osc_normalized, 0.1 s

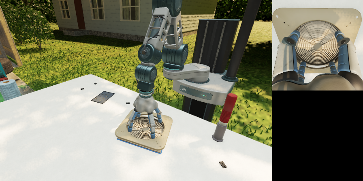R 482 -63 48, 0 2 -100, 46 89 2, 144, tips 0 -85 160, 83 0 161, 0 79 163, -79 0 163. Base. Camera 928 265 523, -67 -58 -47, -65 76 0

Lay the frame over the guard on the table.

[-0.004, 0.008, -0.006, 0.000, 0.000, 0.000, -1.00, 0.000, 0.000, 0.000, 0.000, 0.000, 0.000, 0.000, 0.000, 0.000, 0.000, 0.000, 0.000, 0.000, 0.000, 0.000]
